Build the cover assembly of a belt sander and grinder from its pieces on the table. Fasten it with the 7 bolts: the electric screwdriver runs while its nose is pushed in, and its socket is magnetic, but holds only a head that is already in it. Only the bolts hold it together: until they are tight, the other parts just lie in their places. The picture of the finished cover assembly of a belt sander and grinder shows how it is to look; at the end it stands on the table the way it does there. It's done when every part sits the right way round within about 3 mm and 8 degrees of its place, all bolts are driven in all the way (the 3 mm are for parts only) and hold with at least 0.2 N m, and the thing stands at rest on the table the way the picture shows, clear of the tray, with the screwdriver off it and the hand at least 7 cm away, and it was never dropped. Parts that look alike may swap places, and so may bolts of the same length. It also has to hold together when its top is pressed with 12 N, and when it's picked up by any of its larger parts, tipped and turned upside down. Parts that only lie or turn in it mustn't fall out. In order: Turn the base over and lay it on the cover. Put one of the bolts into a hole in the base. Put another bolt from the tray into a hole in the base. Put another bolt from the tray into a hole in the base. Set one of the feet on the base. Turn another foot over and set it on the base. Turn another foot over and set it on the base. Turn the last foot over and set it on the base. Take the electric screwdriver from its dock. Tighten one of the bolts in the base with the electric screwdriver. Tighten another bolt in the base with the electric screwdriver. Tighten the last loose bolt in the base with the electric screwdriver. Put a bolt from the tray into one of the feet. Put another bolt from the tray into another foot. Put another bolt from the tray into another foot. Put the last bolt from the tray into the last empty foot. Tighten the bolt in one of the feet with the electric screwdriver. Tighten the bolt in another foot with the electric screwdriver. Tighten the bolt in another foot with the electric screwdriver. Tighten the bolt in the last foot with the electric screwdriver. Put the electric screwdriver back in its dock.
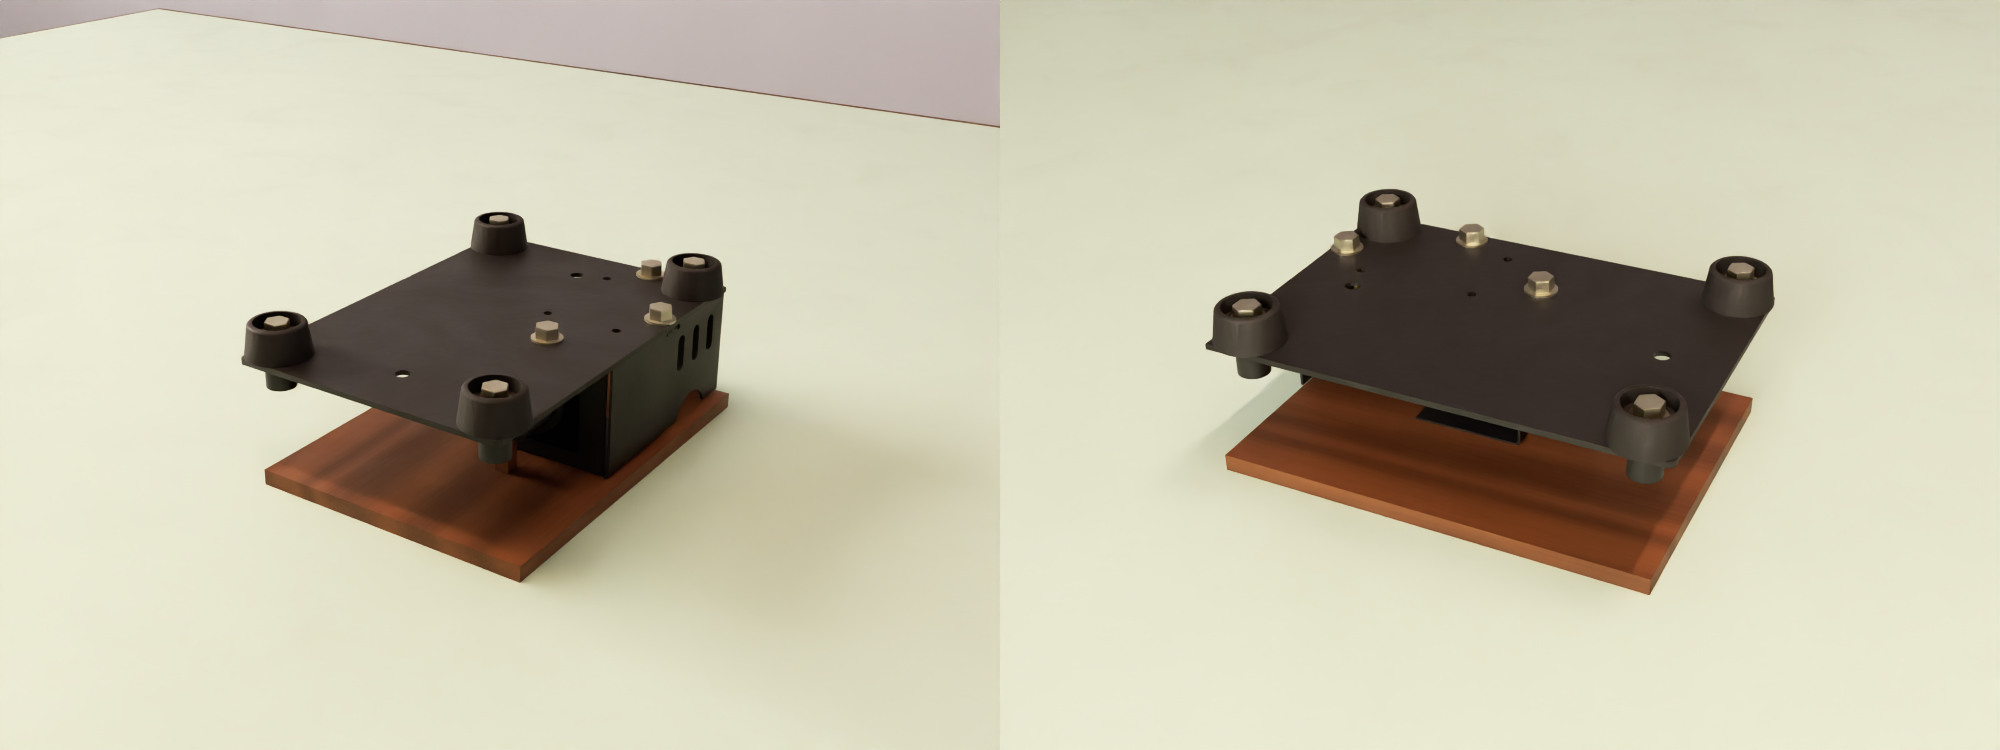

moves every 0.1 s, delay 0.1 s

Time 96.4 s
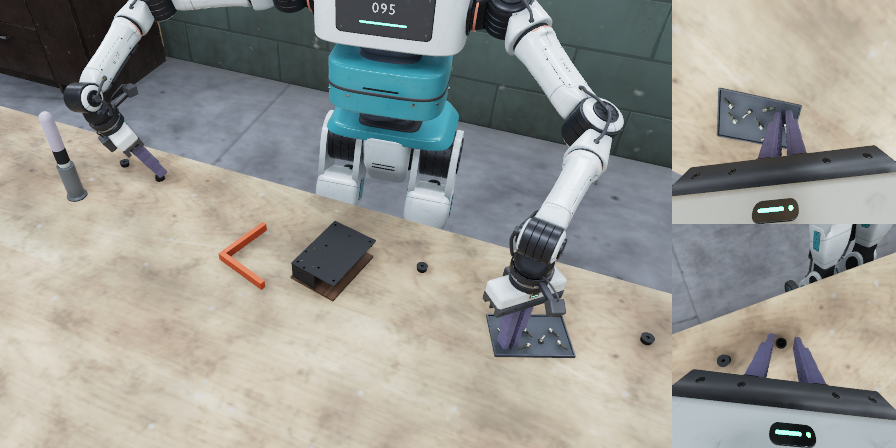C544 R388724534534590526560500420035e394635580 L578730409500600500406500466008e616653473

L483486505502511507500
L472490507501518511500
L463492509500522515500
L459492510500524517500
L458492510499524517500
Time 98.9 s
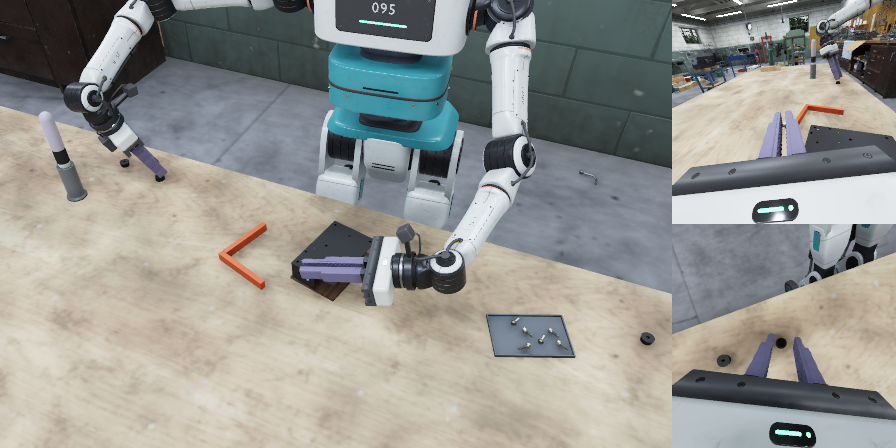C544 R388724534534590526560500420035e394635580 L481705434404519521521498598008e584678482

L499506505
L500503502
hold
hold
hold
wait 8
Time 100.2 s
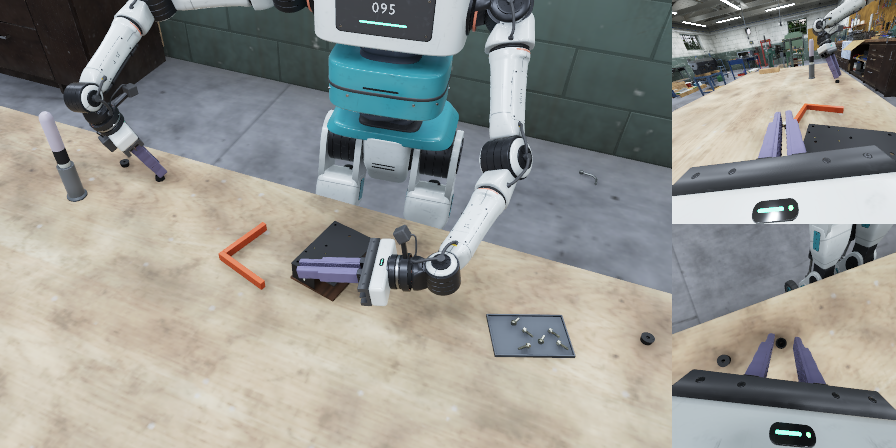C544 R388724534534590526560500420035e394635580 L480707435404518522522499598008e583679484

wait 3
L500500501
L500500507
L499500515
L498500522
L498500527
L498503521
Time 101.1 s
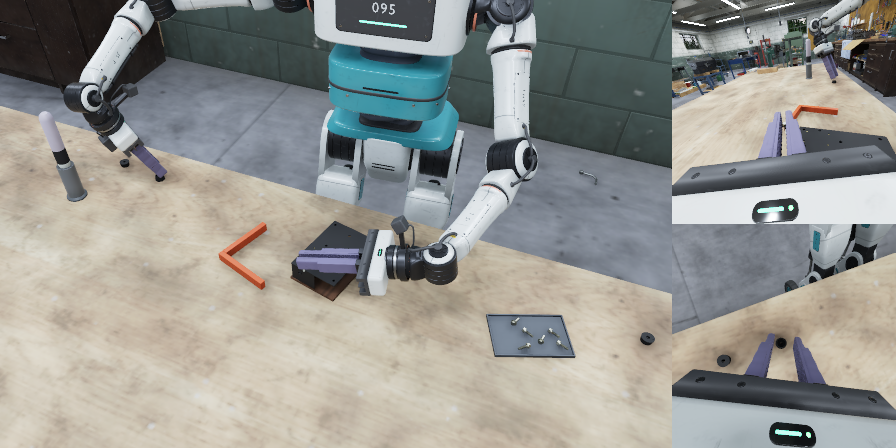C544 R388724534534590526560500420035e394635580 L480707443404519521522499598008e588683487

L499507511
L500507504
L500505502
L500504500
L500504500
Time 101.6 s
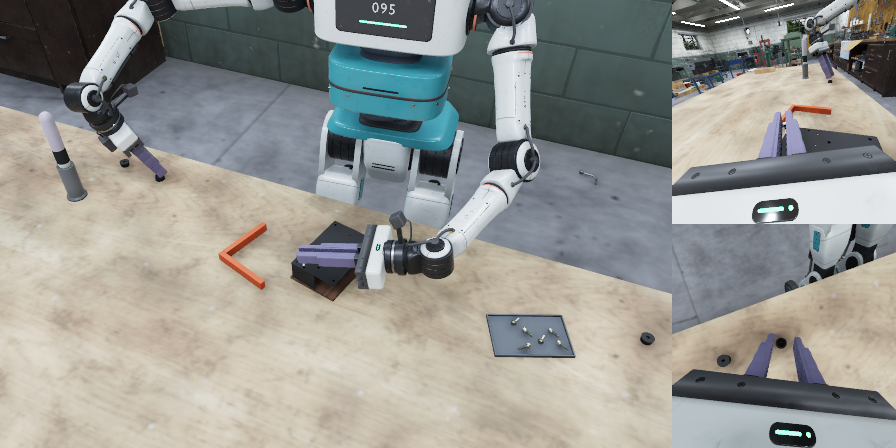C544 R388724534534590526560500420035e394635580 L479710447404518522522499598008e590686491

hold
L501502500
hold
L500502499
L500503499
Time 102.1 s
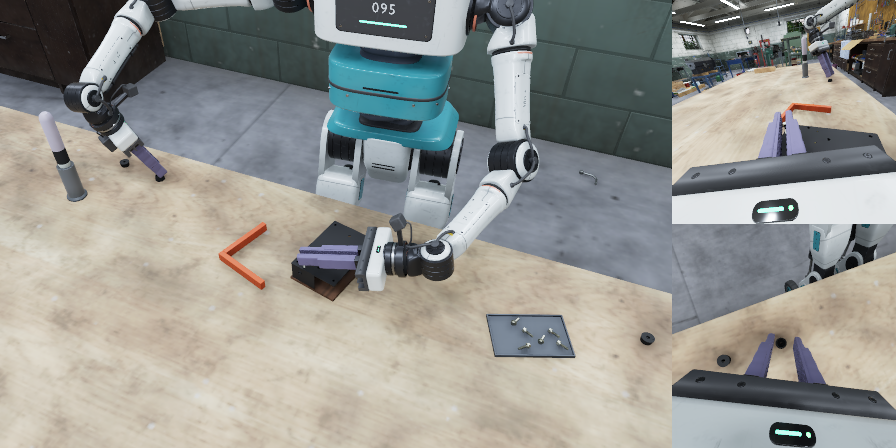C544 R388724534534590526560500420035e394635580 L480711447404518522522499598008e590686491

L500503500
hold
hold
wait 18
L500501500
L500503500
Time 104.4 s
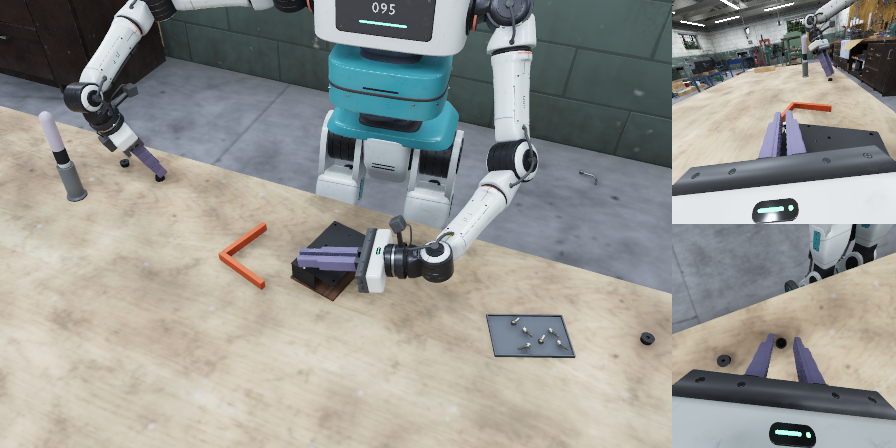C544 R388724534534590526560500420035e394635580 L480712447404518522522499598008e590686491

L500505501
L500506501
L500505500
hold
hold
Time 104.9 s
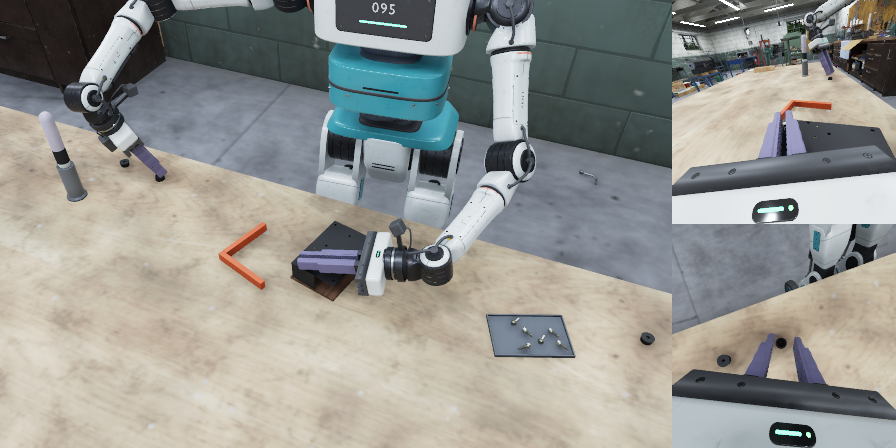C544 R388724534534590525560500420035e394635580 L480714447404518522522499598008e589687491

L500501500499500499500
hold
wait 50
L500501500500500500514
L500501500500500500506
hold
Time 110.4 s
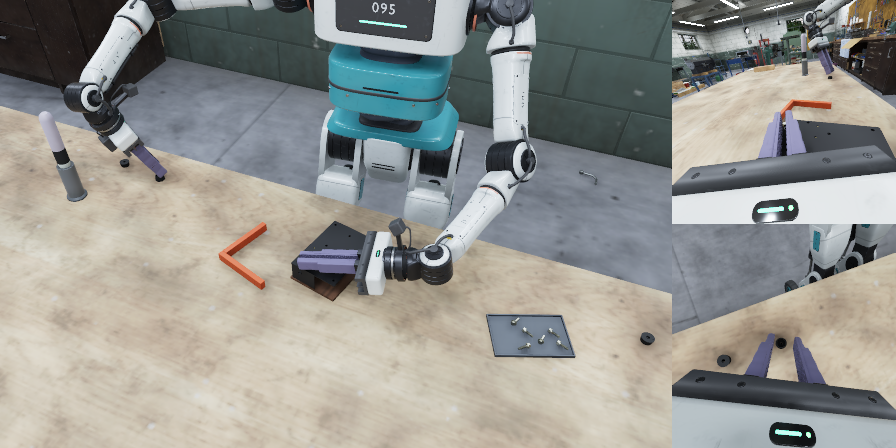C544 R388724534534590525560500420035e394635580 L480714447404518522522500598008e589687491

hold
hold
hold
L500498500
L502493499
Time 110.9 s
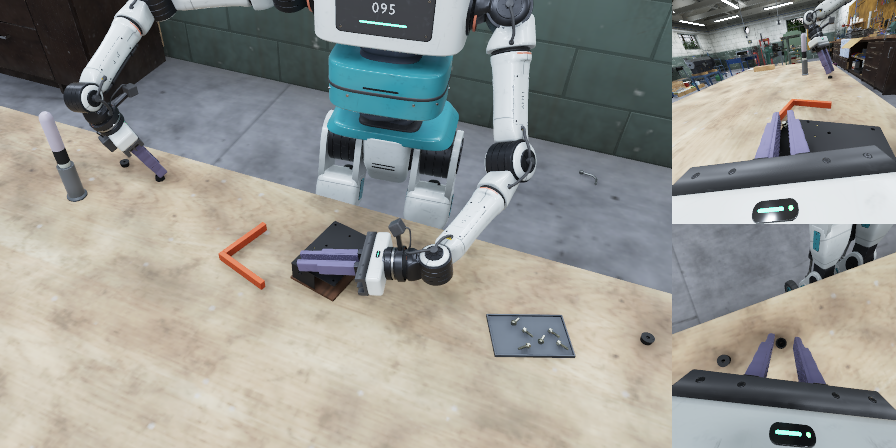C544 R388724534534590526560500420035e394635580 L480714447404519522522500598014e589687491

L507488499501500499500
L519490497502499494500
L531495494504498489500e529491497
L542499492507497485500
R500500500 L548501491508496482500
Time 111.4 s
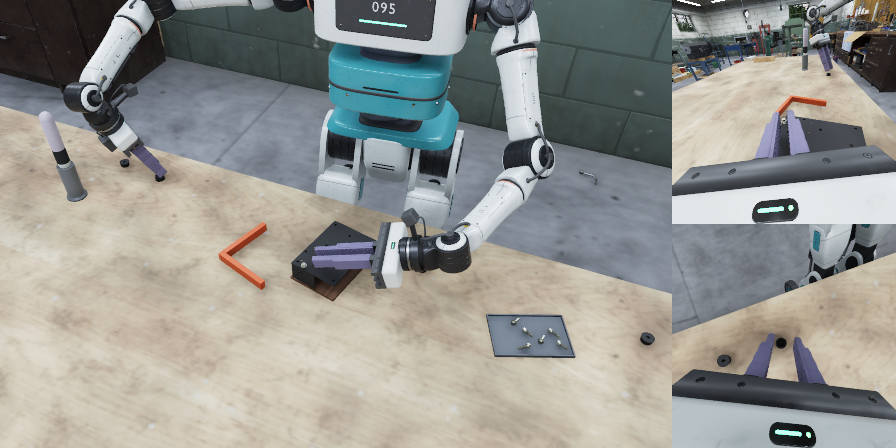C544 R388724534534590525560500420035e394635580 L490710446406529521520493598014e598685490

L551502489508495480500
L550502488508494479500
L550504489508493478500
L550505490507492477500
L550506489507491477500
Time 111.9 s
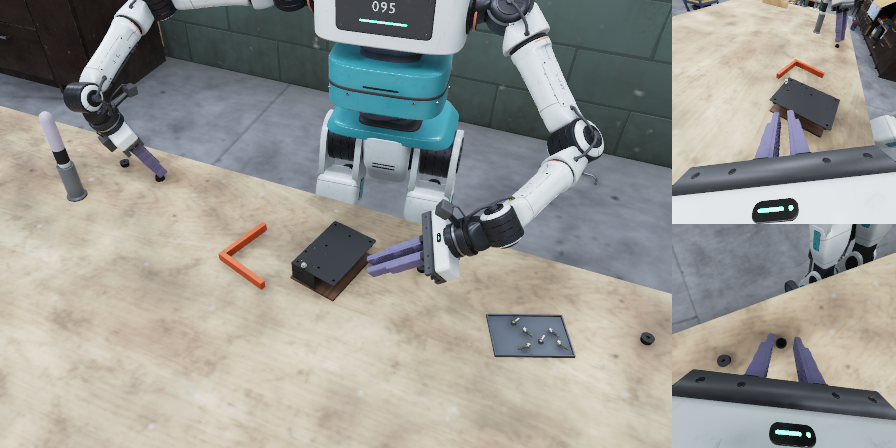C544 R388724534534590526560500420035e394635580 L514711440419557517504475597014e617672486

L550506489506490477500
L550506489505489477500
L551505489505488477500
L553505489504487478500
L554505489502487478500
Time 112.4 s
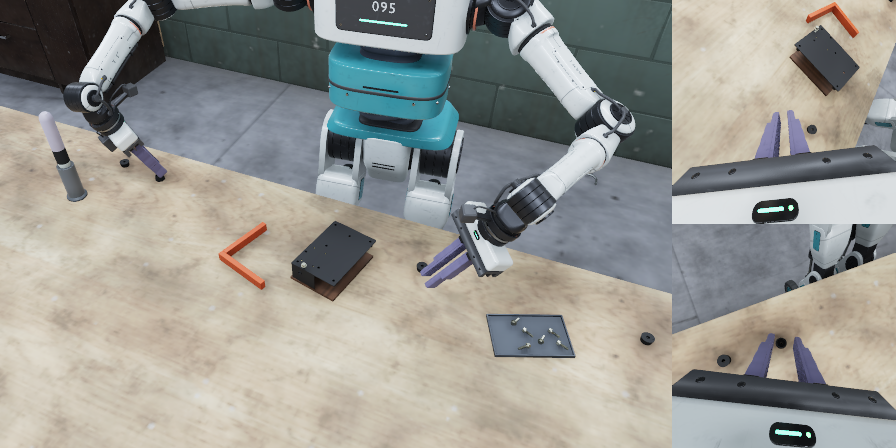C544 R388724534534590525560500420035e394635580 L545715434450586511468470590014e627660483

L554505489501487479500
L553506489500487480500
L554507489499487481500
L553507490499488482500
L548508491498489484500
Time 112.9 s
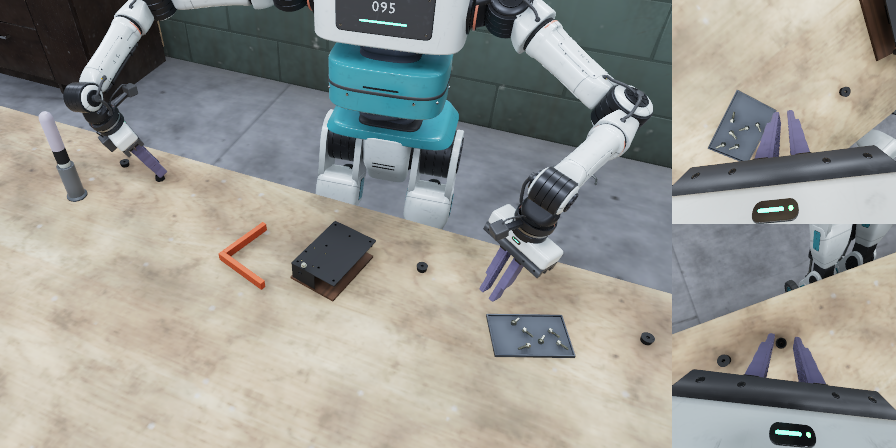C544 R388724534534590525560500420035e394635580 L574718428483599503439487578014e633652484

L540508491498491487500
L525510495499494492500
L510512498499498496500
L502510500
hold
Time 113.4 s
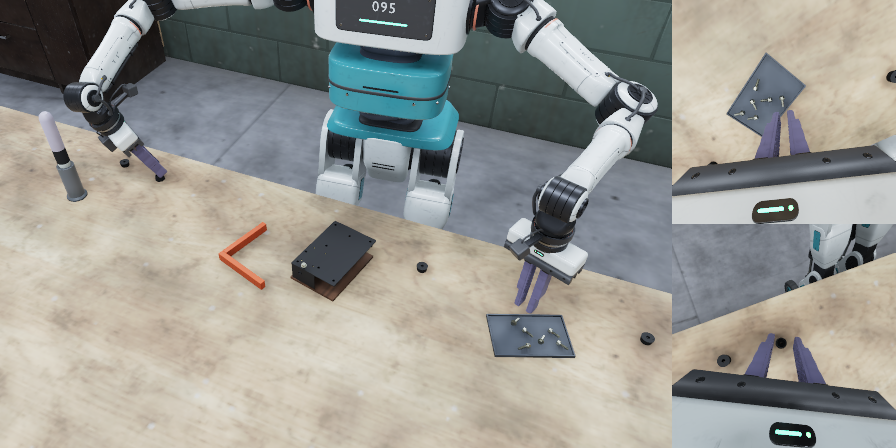C544 R388724534534590525560500420035e394635580 L589723425500600500429500571014e635651485

hold
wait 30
L499501499
L494503495
L489505489500501500500
L485507485
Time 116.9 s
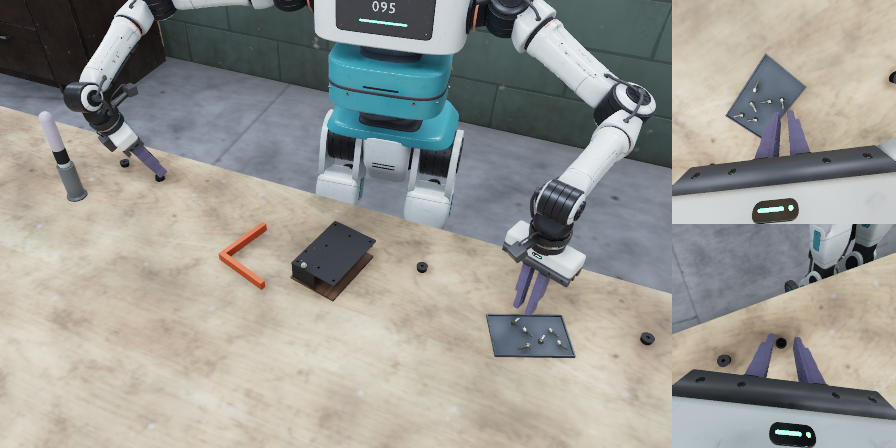C544 R388724534534590525560500420035e394635580 L588724424500600500429500571014e633652484

L484508483500502500500
L488509488
L494509494
L498507498
L499505500
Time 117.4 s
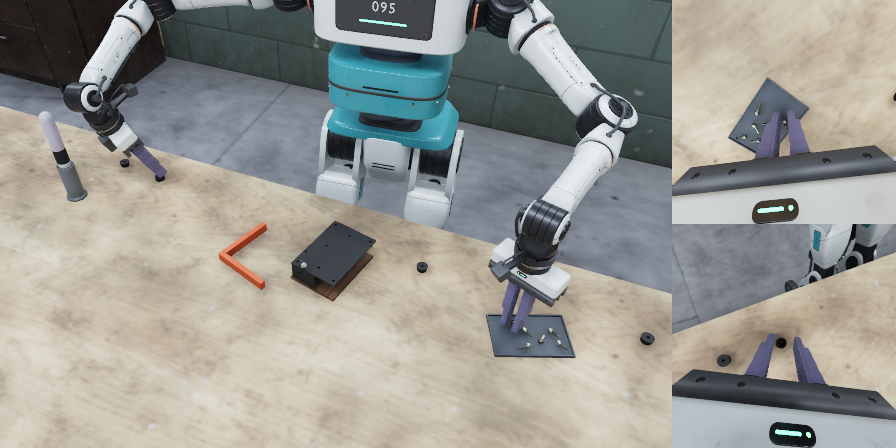C544 R388724534534590526560500420035e394635580 L581729418500600500431500572014e624655479

L499503500
L500503500
L500503499
L500503499
hold
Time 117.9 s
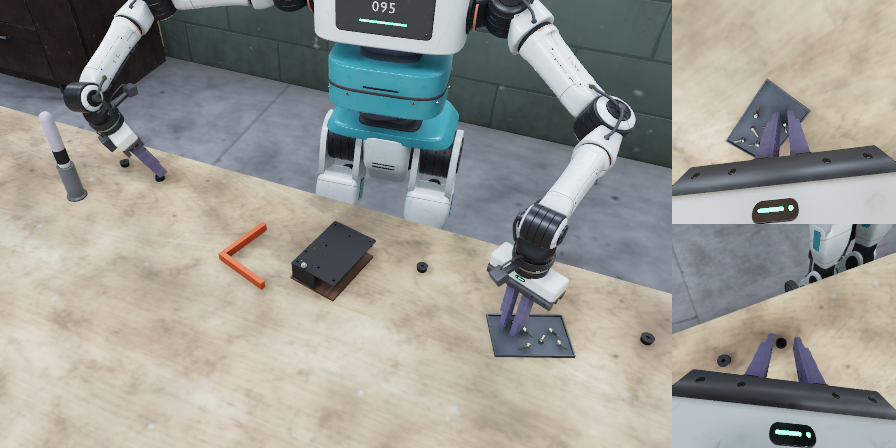C544 R388724534534590525560500420035e394635580 L581731418500600500431500572014e624656479

hold
L500502500500500500496
hold
hold
hold
L500502500500500500491
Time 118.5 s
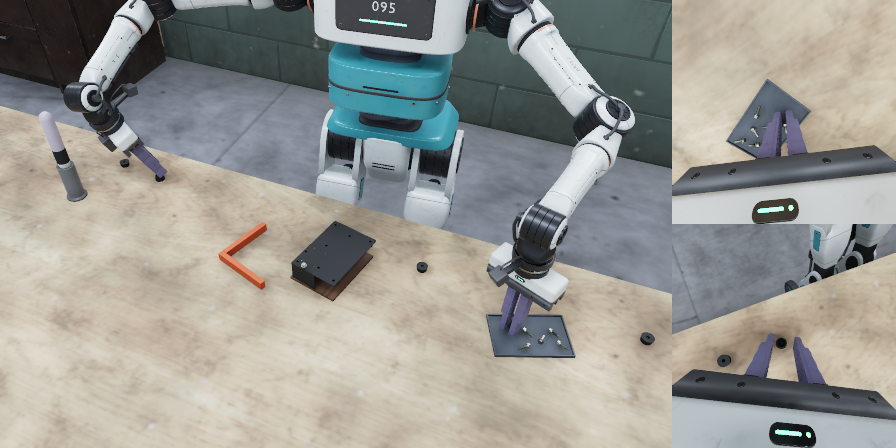C544 R388724534534590525560500420035e394635580 L581731418500600500431500572009e624656479

hold
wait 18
L500500500
L500493500
L499485501500501501500
L489481507501504504500
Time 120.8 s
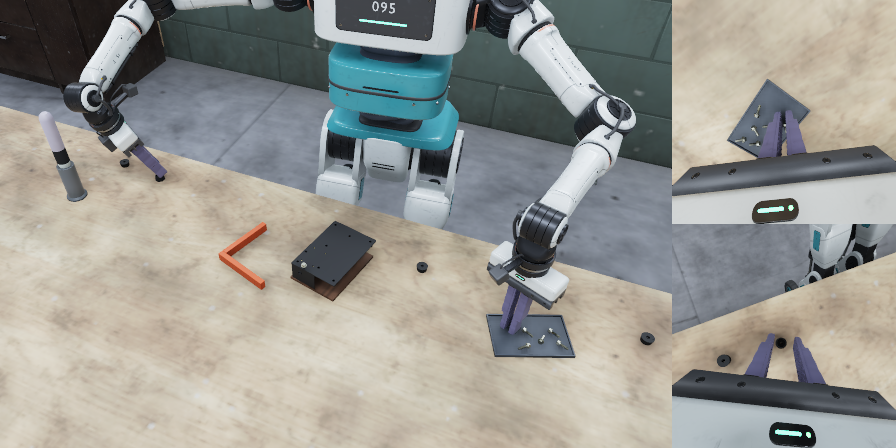C544 R388724534534590526560500420035e394635580 L581729418500600500431500572008e624655479

L477483514503507508500
L465485521505510512500
L457486526506513516500
L453487528505515518500
L453487528504516519500
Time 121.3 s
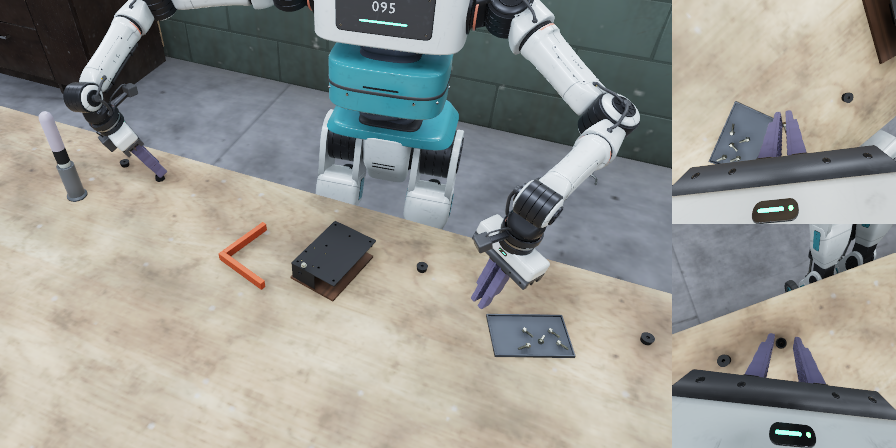C544 R388724534534590526560500420035e394635580 L564720428480598508447482583008e626654480

L454488529503516521500
L455488529502515522500
L456489527501515523500
L456490527500515523500
L457490526499514524500
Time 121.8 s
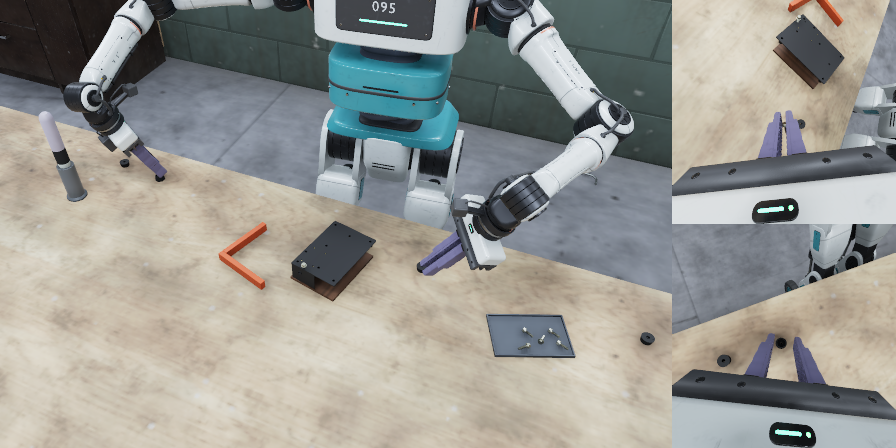C544 R388724534534590525560500420035e394635580 L540714443448583522484466593008e626660483

L457488525497513524500e493522511
L457488525496511525500
L457489526496511525500
L457489525496510524500
L456490525495508524500
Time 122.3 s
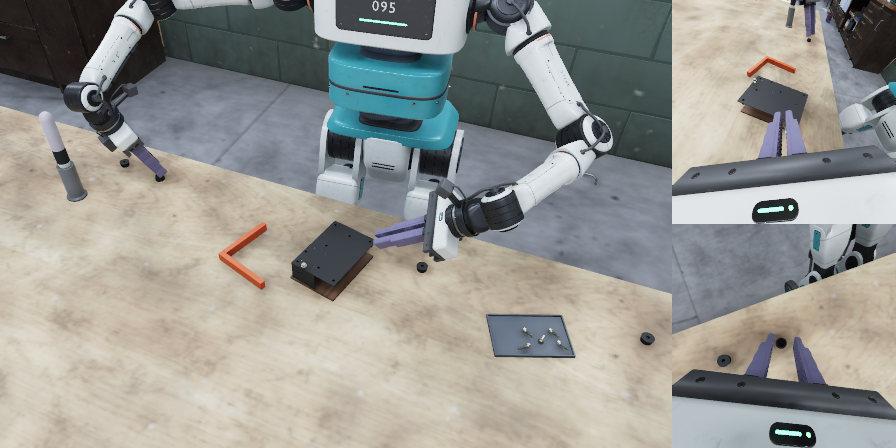C544 R388724534534590525560500420035e394634580 L516707457423555532521473594008e622671488

L455492526494507523500
L455493526494506523500
L459496524494504520500
L465499519495502517500
L477505509497501510500
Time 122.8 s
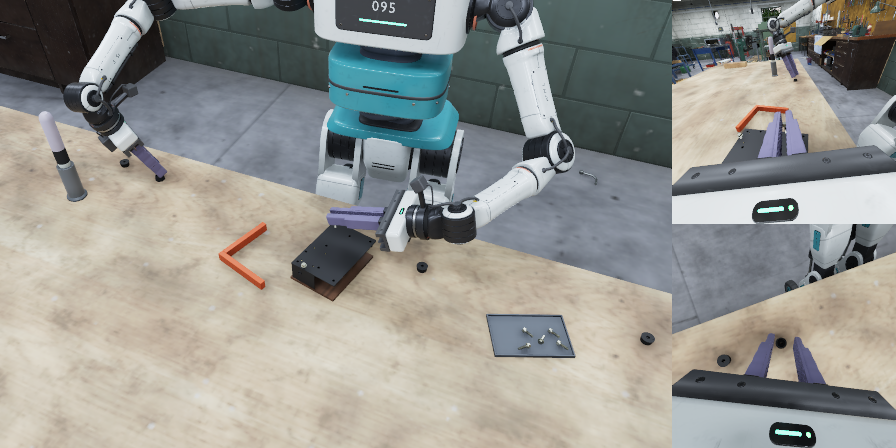C544 R388724534534590526560500420035e394634580 L493704470411524538538496593008e609685495

L488510500499501504500
L496508498
hold
hold
hold
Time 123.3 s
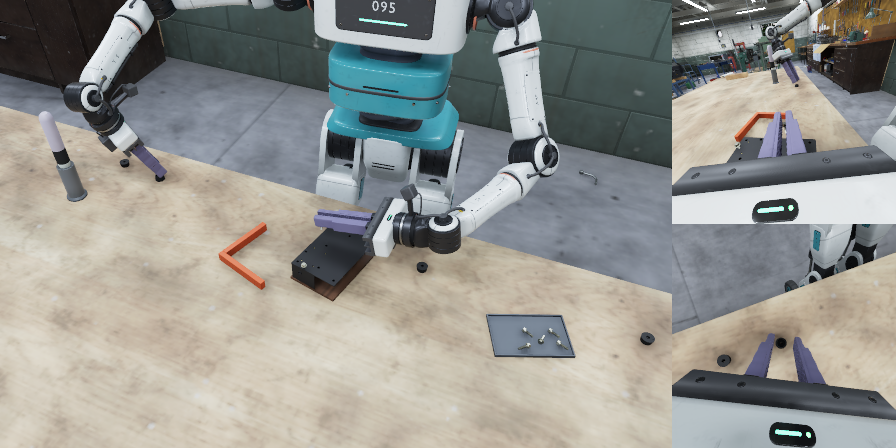C544 R388724534534590526560500420035e394634580 L488707471410519538539500592008e603689497

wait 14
L498500497
L494500490
L489499483
L485500477
L484501477
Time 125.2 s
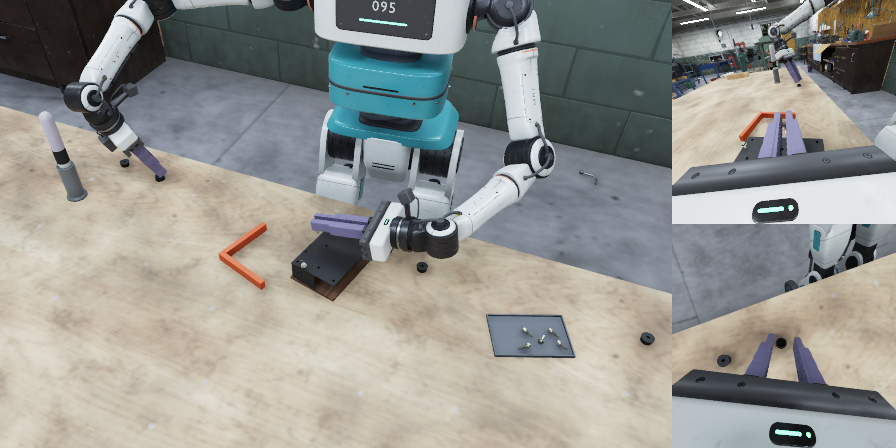C544 R388724534534590526560500420035e394634580 L486707468410519538539500592008e599687495

L488503482
L493506489
L497507496
L499506499
L500505500
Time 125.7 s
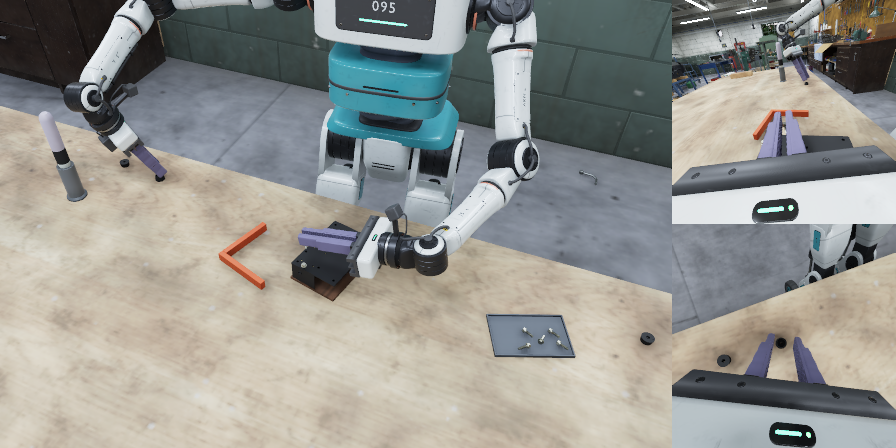C544 R388724534534590526560500420035e394634580 L480709459410519538539500592008e589685490

L500504500
L500503500
L500502500
L500502501
L500502501
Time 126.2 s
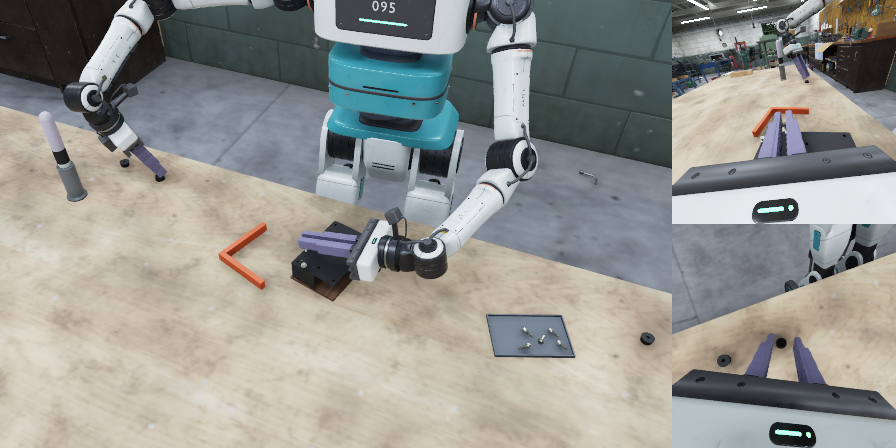C544 R388724534534590526560500420035e394634580 L480711459410519538539500592008e589685490

L500502500
L500502499
hold
hold
L500500500
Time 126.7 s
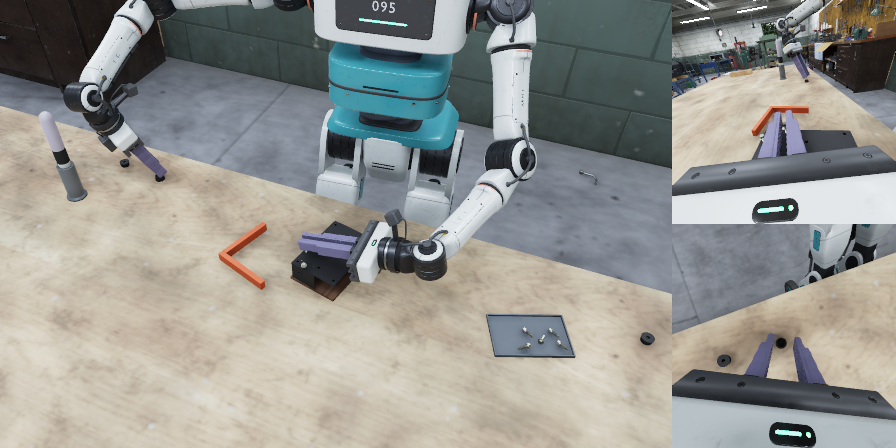C544 R388724534534590526560500420035e394634580 L480712459410519538539500592008e588685490

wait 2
L500501500
L501503500
L501505500
L500506500
L500505500
hold
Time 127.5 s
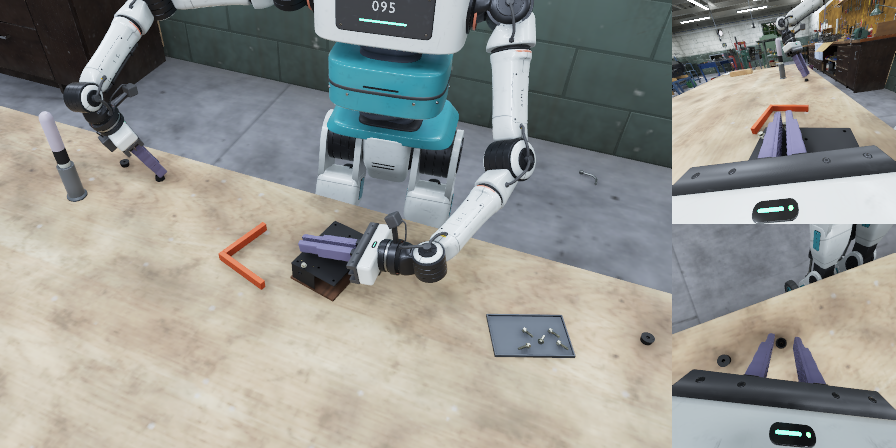C544 R388724534534590526560500420035e394634580 L480714459410519538539500592008e588685490

hold
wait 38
L500501499500500500514
L500501499500500500506
hold
hold
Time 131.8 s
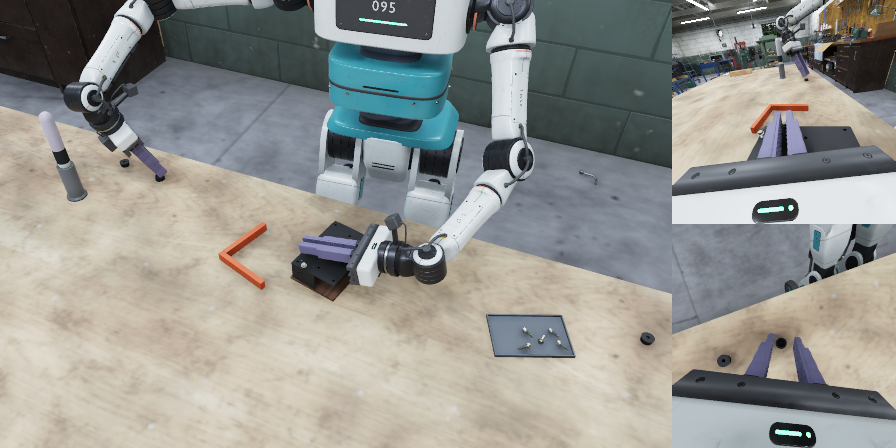C544 R388724534534590525560500420035e394634580 L480714459410519538539500592020e587685490

L500499500
hold
hold
hold
L501498500
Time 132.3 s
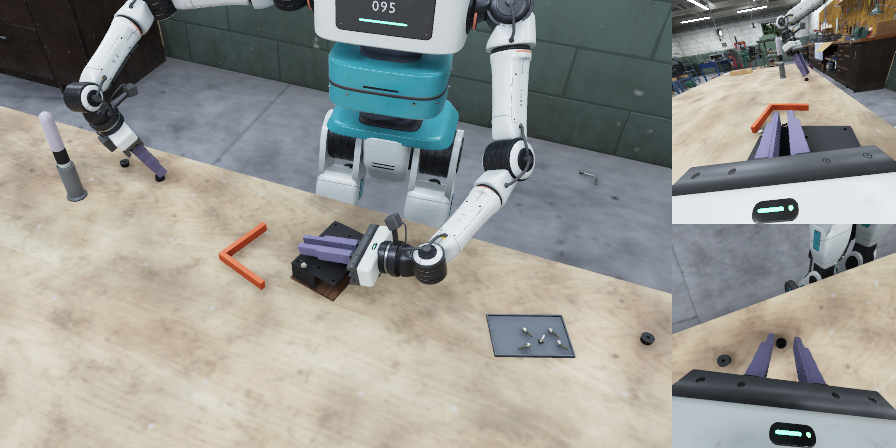C544 R388724534534590526560500420035e394634580 L480714459410519538539500592014e587685490

L503491500
L508487498499500499500
L520490492496500495500
L532495487494501492500
L541499483492501489500
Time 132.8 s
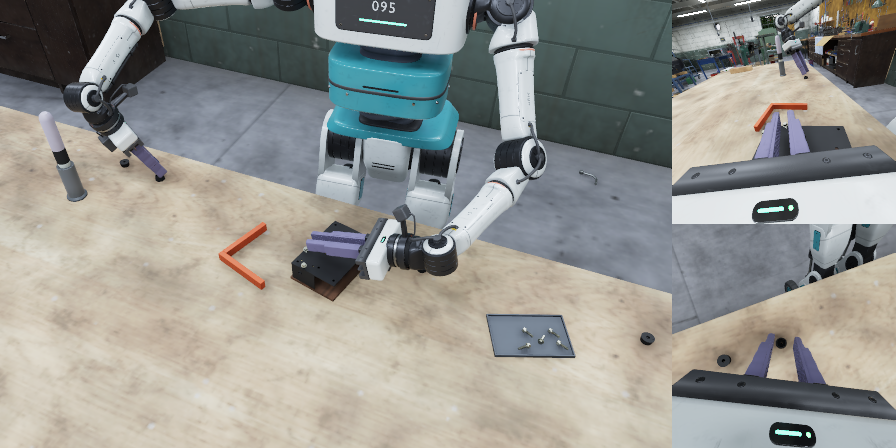C544 R388724534534590525560500420035e394634580 L487710456411525537539501592014e593684489

L544502481491502488500
L546503478491502487500
L547503477490502486500
L549503478490503485500
L549504479490503484500
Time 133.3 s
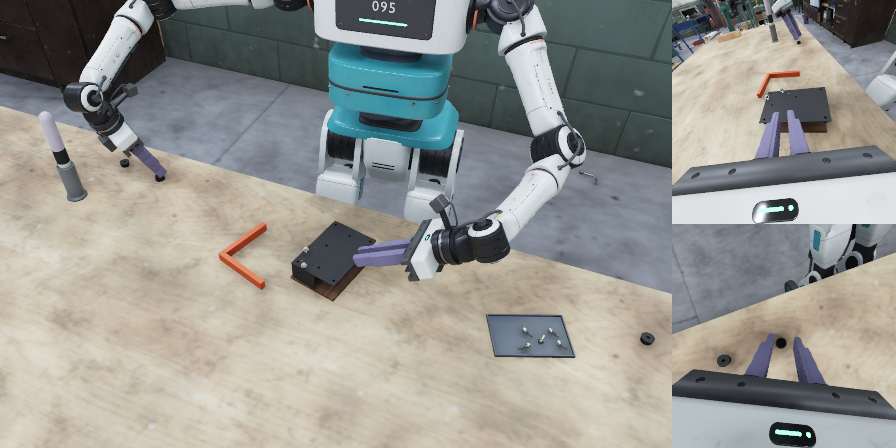C544 R388724534534590525560500420035e394634580 L511711445421552533542508590014e608674484

L549506479489503484500
L548506480489503484500
L548506480490504483500
L549505479490504483500
L549505478490504483500
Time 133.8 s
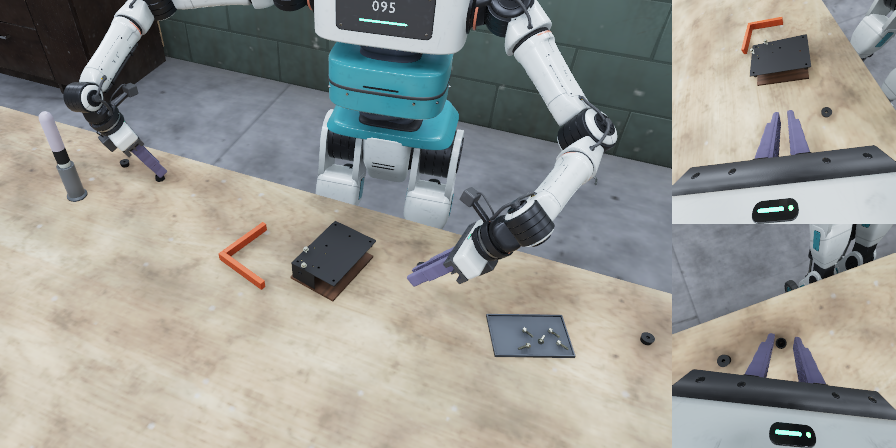C544 R388724534534590525560500420035e394634580 L538714434443579524551511585014e618663480

L550505478490504483500
L550505478490504483500
L550506478491504483500
L550506478492504484500
L550505478493504485500
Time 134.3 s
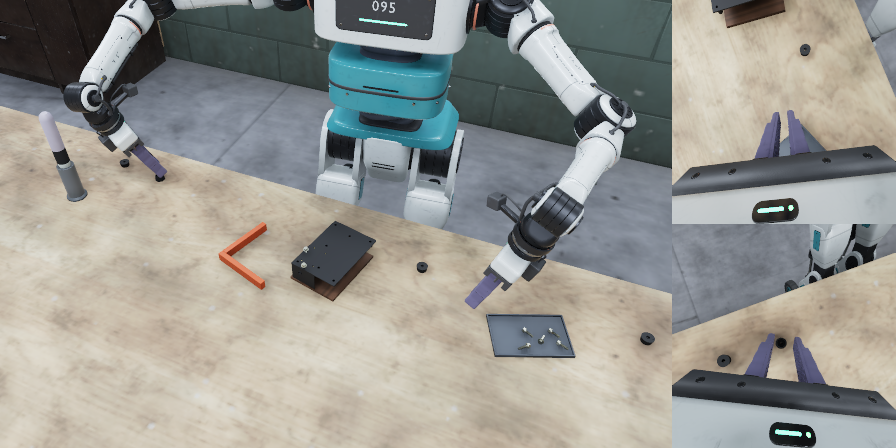C544 R388724534534590525560500420035e394634580 L565717422472595511560508580014e624655478

L549505479493504485500
L547506480493504486500
L541507483494503488500
L532509486496502490500
L518512492498501494500
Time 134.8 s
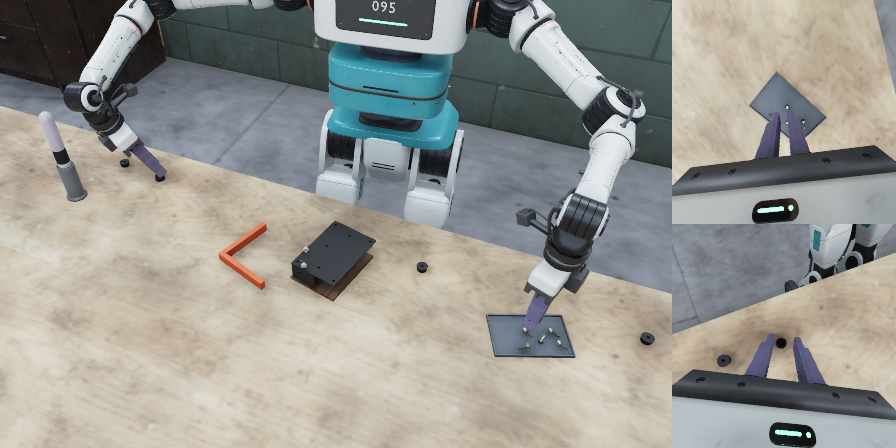C544 R388724534534590525560500420035e394634580 L588720413494600502566502575014e626650478

L506512497499501498500
L501508500
hold
hold
hold
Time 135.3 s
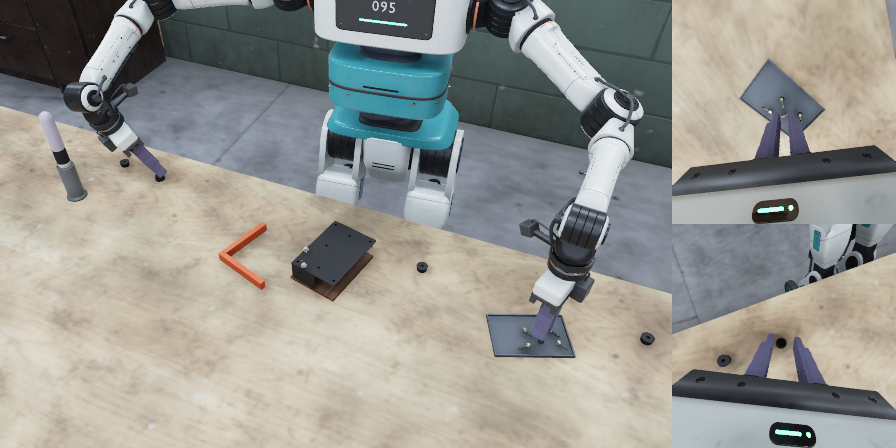C544 R388724534534590526560500420035e394634580 L593724411500600500567500574014e625651478

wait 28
L499500501
L494502505
L490505510e502507504
L486507514500501500500
L484508515
